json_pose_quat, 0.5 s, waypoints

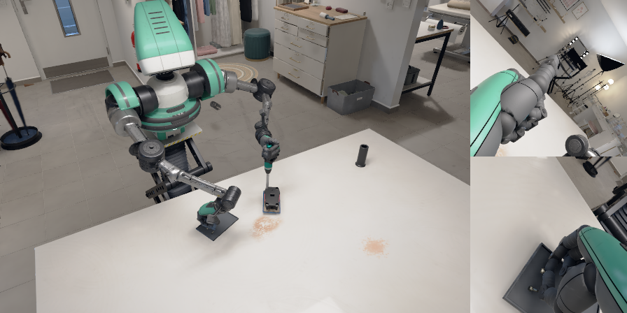R 518 -128 774, -1 0 -100, -93 -36 1, 0, tips 18 40 106, 19 53 108, 6 44 68, -10 41 60, -21 40 55. L 544 114 1020, 34 -94 1, -94 -34 -3, 0, tips 66 -94 80, 22 -36 66, 5 -35 67, -11 -28 59, -27 -36 69. Base. Camera 1316 -552 1738, -67 47 -58, 60 80 -4
{"right": {"position": [0.518, -0.128, 0.774], "rotation": [0.003, 0.824, -0.566, -0.001], "gripper": 0.000, "thumb": [0.018, 0.040, 0.106], "index": [0.019, 0.053, 0.108], "middle": [0.006, 0.044, 0.068], "ring": [-0.010, 0.041, 0.060], "little": [-0.021, 0.040, 0.055]}, "left": {"position": [0.544, 0.114, 1.020], "rotation": [0.400, 0.572, -0.412, 0.586], "gripper": 0.000, "thumb": [0.066, -0.094, 0.080], "index": [0.022, -0.036, 0.066], "middle": [0.005, -0.035, 0.067], "ring": [-0.011, -0.028, 0.059], "little": [-0.027, -0.036, 0.069]}, "base": [0.000, 0.000, 0.000]}

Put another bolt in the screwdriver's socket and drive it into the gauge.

{"right": {"position": [0.518, -0.129, 0.774], "rotation": [0.003, 0.821, -0.570, 0.000], "thumb": [0.018, 0.041, 0.105], "index": [0.019, 0.051, 0.106], "little": [-0.021, 0.040, 0.054]}, "left": {"position": [0.542, 0.116, 1.010], "rotation": [0.399, 0.572, -0.412, 0.586], "thumb": [0.064, -0.096, 0.080], "index": [0.022, -0.038, 0.062], "middle": [0.006, -0.037, 0.063], "ring": [-0.011, -0.031, 0.055], "little": [-0.027, -0.037, 0.068]}, "base": [0.000, -0.001, 0.000]}
